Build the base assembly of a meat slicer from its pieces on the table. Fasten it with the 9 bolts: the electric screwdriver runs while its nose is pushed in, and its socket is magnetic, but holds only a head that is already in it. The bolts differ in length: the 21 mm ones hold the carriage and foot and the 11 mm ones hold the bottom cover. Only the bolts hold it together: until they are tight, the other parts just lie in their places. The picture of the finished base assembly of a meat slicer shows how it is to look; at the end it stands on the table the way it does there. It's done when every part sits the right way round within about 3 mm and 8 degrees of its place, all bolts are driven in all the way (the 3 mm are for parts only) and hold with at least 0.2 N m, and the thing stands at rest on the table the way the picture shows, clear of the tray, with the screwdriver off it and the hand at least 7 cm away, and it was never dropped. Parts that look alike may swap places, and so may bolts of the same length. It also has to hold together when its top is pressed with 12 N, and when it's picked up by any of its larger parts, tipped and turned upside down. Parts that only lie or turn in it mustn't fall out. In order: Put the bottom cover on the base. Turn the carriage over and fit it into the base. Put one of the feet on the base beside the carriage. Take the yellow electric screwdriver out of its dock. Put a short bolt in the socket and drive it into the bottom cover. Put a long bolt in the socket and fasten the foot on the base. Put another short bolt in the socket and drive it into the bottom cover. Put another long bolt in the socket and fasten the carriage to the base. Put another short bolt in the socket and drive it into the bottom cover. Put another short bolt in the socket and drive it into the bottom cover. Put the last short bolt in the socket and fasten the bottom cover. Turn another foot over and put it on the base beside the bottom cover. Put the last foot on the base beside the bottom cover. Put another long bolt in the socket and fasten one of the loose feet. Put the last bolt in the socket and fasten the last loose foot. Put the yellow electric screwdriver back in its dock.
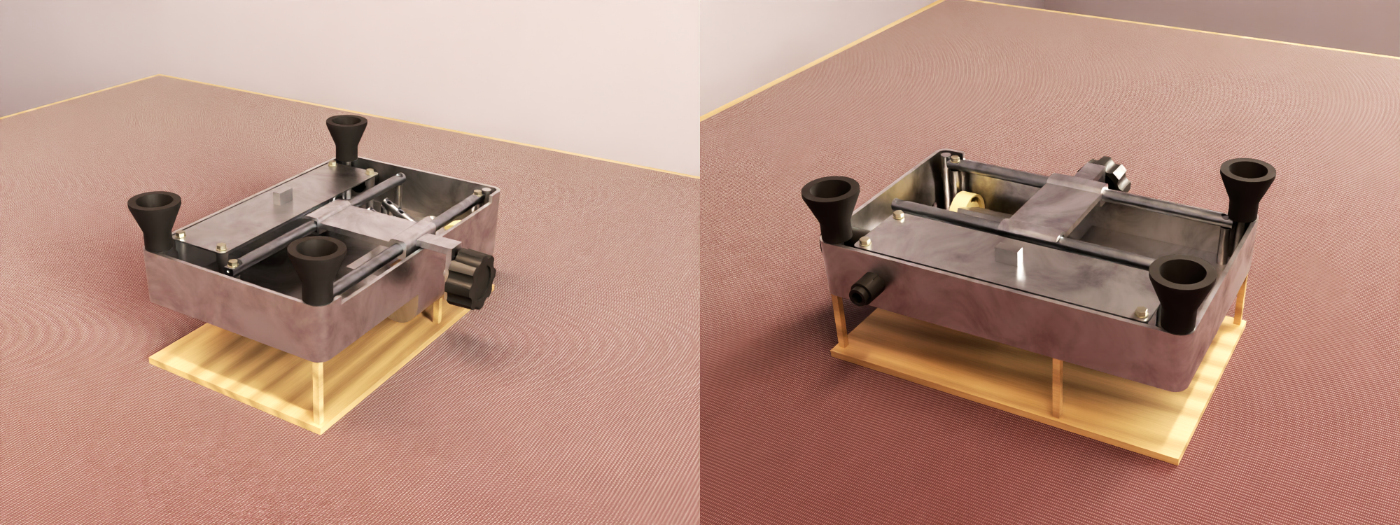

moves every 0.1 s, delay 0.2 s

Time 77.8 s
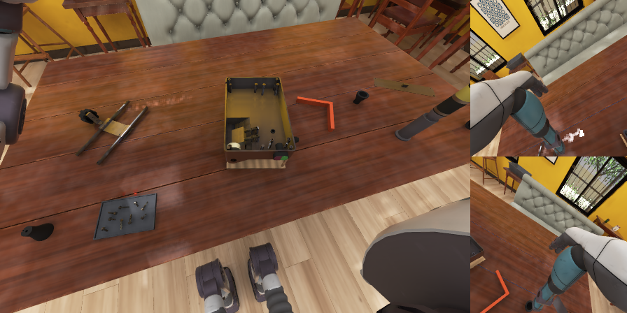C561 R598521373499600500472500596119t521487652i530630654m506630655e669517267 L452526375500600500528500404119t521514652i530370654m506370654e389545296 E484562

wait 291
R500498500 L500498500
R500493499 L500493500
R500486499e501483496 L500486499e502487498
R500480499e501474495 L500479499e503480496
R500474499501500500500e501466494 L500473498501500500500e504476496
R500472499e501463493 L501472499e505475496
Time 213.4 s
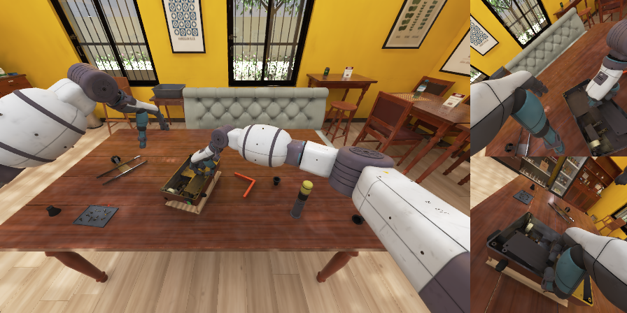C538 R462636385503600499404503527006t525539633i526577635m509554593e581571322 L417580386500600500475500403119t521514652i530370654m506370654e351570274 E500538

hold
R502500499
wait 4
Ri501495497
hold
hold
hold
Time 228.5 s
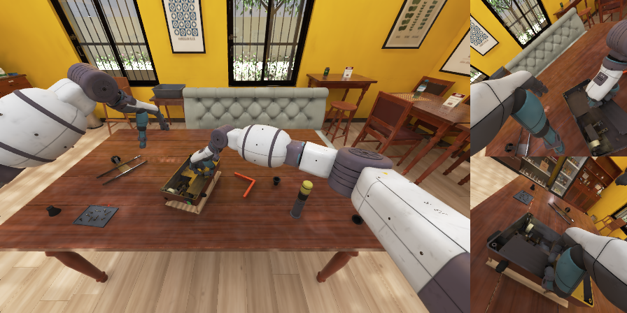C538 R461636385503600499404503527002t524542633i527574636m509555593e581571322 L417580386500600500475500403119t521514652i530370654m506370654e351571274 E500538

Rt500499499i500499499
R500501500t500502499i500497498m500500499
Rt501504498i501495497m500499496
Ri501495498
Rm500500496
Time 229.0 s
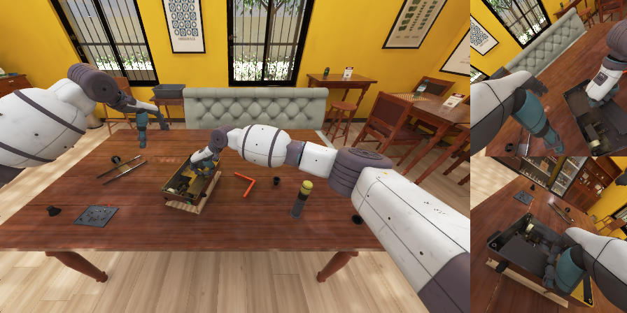C538 R461636385503600499404503527000t524545633i527569635m509555593e581571322 L417580386500600500475500403119t521514652i530370654m506370654e351571274 E500538

Rm500500496
Rm500500496
Rm500500496
Rm500500496
Rm500500496
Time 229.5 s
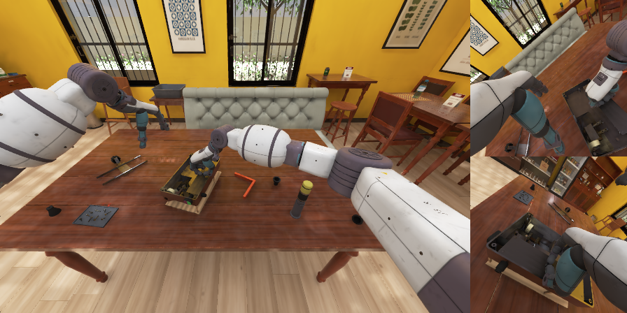C538 R461636385503600499404503527000t524545633i528569636m509554586e581571322 L417580386500600500475500403119t521514652i530370654m506370654e351571274 E500538

Rm500500496
hold
Rm500501498
R501500501m500502498
R501500502
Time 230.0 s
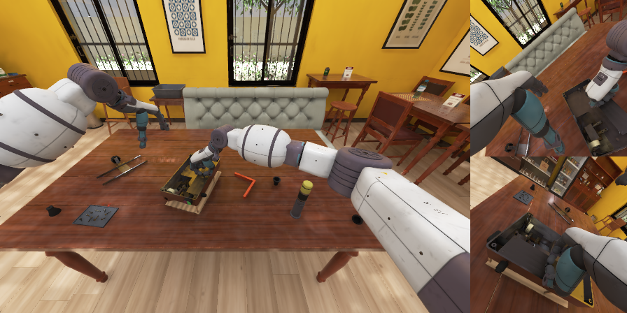C538 R461636385503600499404503527000t524545633i528569636m509554580e581571322 L417580386500600500475500403119t521514652i530370654m506370654e351571274 E500538

hold
R501501502
hold
Rt500503499i500497499m500500501
Rt500501500i500501500m500499504
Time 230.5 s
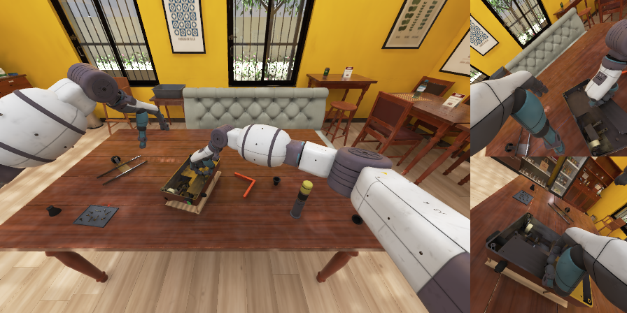C538 R461635386503600499404503527000t525546633i528568635m509556578e580571322 L417580386500600500475500403119t521514652i530370654m506370654e351571275 E500538

Rt500499500i500502500
Ri500502500
Rt500498500i500502500
Rt500498500i500502500
Rt500496500i500504500
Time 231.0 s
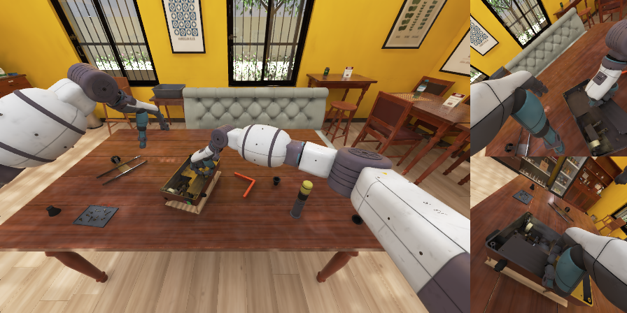C538 R461636386503600499404503527000t525544633i528571635m509555582e580571322 L417580386500600500475500403119t521514652i530370654m506370654e351570274 E500538

Rt500495500i499506500m500499503
Rm500499506
Rt499499500m500500507
Rm500500506
Rm500500504
R499500500m500500503
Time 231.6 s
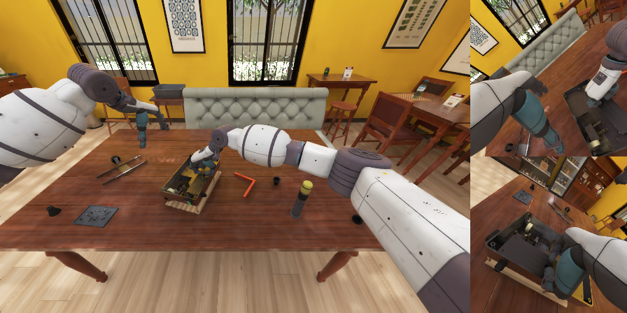C538 R461636386503600499404503527005t524540633i527577635m509554589e580571322 L417580386500600500475500403119t521514652i530370654m506370654e351570274 E500538

R498500501e498496502
R497500501
R497500501
hold
R499500500
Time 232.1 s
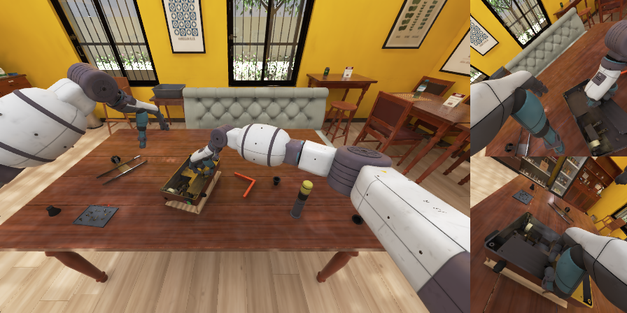C538 R460636386503600499404503527005t524540633i527577635m509554592e579570322 L417580386500600500475500403119t521514652i530370654m506370654e351570274 E500538

R498500500t500500501
hold
R498500500
hold
hold
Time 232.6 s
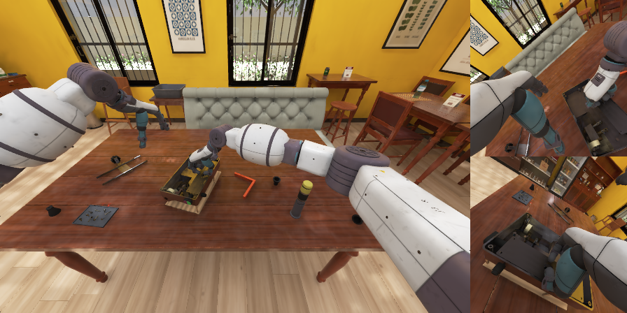C538 R459636386503600499404503527006t524540634i527577635m509554593e579570323 L417580386500600500475500403119t521514652i530370654m506370654e351570274 E500538

hold
hold
Rt501500499
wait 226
R501501500
R502500499
R503499499
R503496499
R502491499
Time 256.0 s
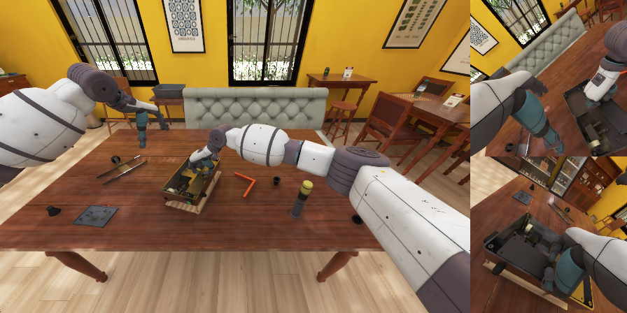C538 R460636386503600499404503527006t525540633i527577635m509554593e579570322 L417580386500600500475500403119t521514652i530370654m506370654e351570274 E500538

R502485499
R502479500
R506477501500501500500
R514477502500502500500
R524479504500503500500e521487497
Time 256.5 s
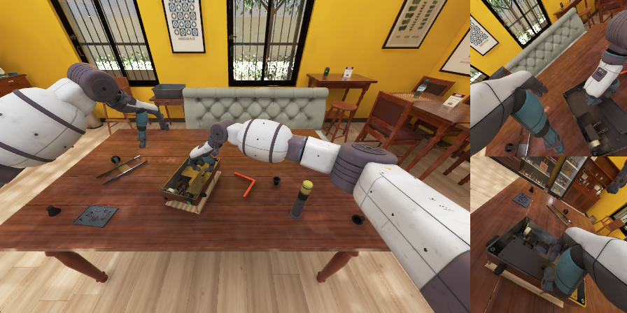C538 R461629386503600499404503527006t525540633i527577635m509554593e581568323 L417580386500600500475500403119t521514652i530370654m506370654e351570274 E500538

R535480505499504500500
R541481505499504501500
R544484505500505501500e536491488
R544484504500505501500
R544483502500505500500
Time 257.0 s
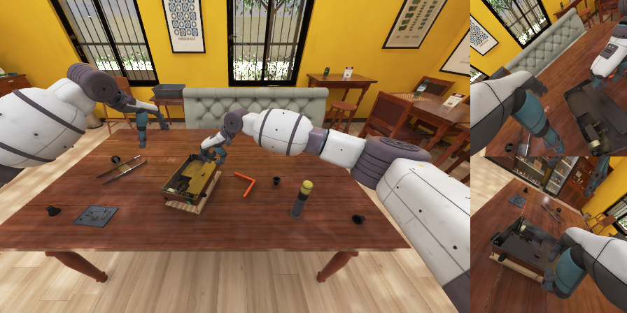C538 R477618388502600499406502533006t525540633i527577635m509554593e593562320 L417580386500600500475500403119t521514652i530370654m506370654e351570274 E500538

R545485500499505500500e535491485
R545483500500505501500
R546482500500504501500
R547480498500505500500e534490480
R547481497500505500500
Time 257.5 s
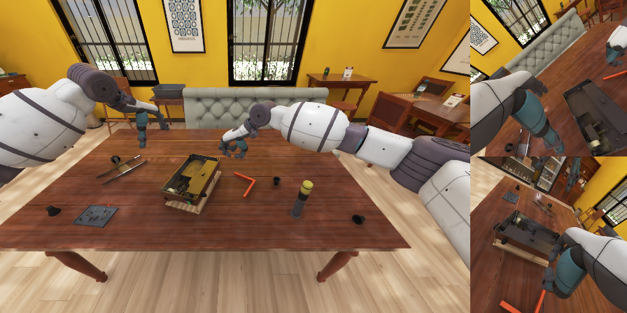C538 R502608388500600500409500542006t525540633i527577635m509554593e616557310 L417580386500600500475500403119t521514652i530370654m506370654e351570274 E500538

R545482496500505500500
R539486496499504500500e526492481
R527489497499503500500
R515494498
R506498500500501500500
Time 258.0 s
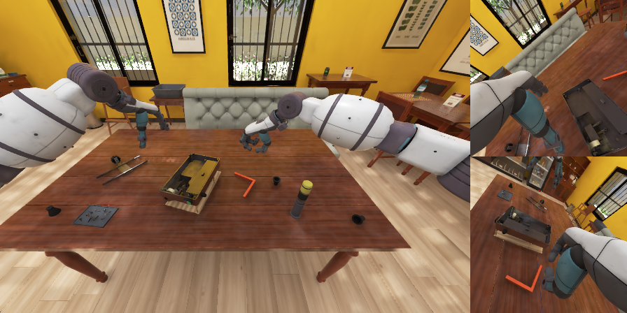C538 R523600387500600500413499549006t525540633i527577635m509554593e630553300 L417580386500600500475500403119t521514652i530370654m506370654e351570274 E500538

hold
hold
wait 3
B500501500
B501504500
B502507501
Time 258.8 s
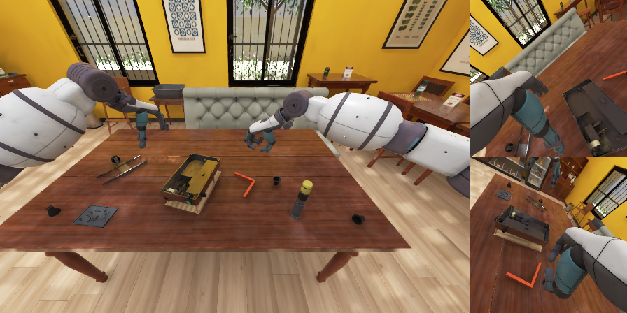C538 R525600387500600500413499550006t525540633i527577635m509554593e632553299 L417580386500600500475500403119t521514652i530370654m506370654e351570274 E500538

B503510501
B504513502
R499500500 B505516502
B506519502
B506522502
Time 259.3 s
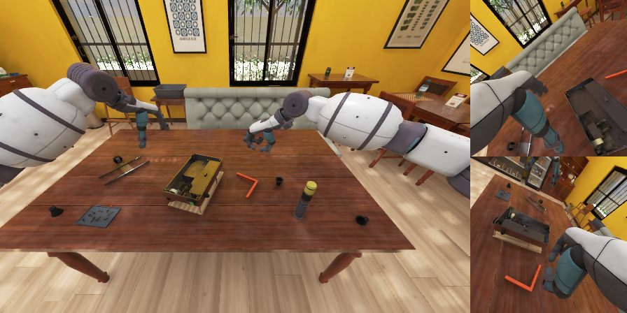C538 R525600387499600500413499550006t525540633i527577635m509554593e631553299 L417580386499600500475500403119t521514652i530370654m506370654e351570274 E500538

B507524502
B507526503
B508528503
B509531503
B510533503
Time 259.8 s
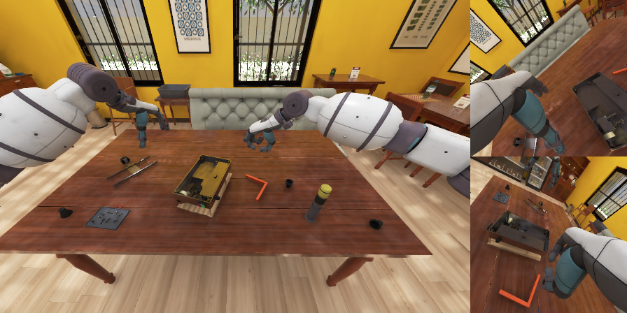C538 R525599387499600500413499550006t525540633i527577635m509554593e630553300 L417580386500600500475500403119t521514652i530370654m506370654e350570275 E500538

B510535504
B510536504
B510537504
B511538504
B511540504
